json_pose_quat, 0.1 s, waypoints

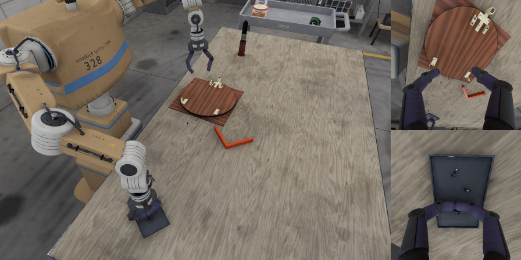R 469 -395 4, 1 1 -100, 64 77 1, 0, tips 0 -8 129, 0 6 130. L 402 287 171, 15 -10 -98, 89 44 9, 64, tips 0 40 146, 0 -40 146. Base. Camera 759 -700 824, -25 65 -71, 93 37 1
{"right": {"position": [0.469, -0.395, 0.004], "rotation": [0.001, 0.337, 0.941, 0.005], "gripper": 0.000, "thumb": [0.000, -0.008, 0.129], "index": [0.000, 0.006, 0.130]}, "left": {"position": [0.402, 0.287, 0.171], "rotation": [0.089, 0.527, 0.845, -0.002], "gripper": 0.064, "thumb": [0.000, 0.040, 0.146], "index": [0.000, -0.040, 0.146]}, "base": [0.000, 0.000, 0.000]}

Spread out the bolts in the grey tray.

{"right": {"position": [0.471, -0.396, 0.013], "rotation": [0.000, 0.342, 0.940, 0.000], "gripper": 0.001, "thumb": [0.000, -0.011, 0.130], "index": [0.000, 0.009, 0.130]}, "left": {"rotation": [0.091, 0.526, 0.845, -0.003], "thumb": [0.000, 0.041, 0.146]}, "base": [0.000, -0.001, 0.000]}
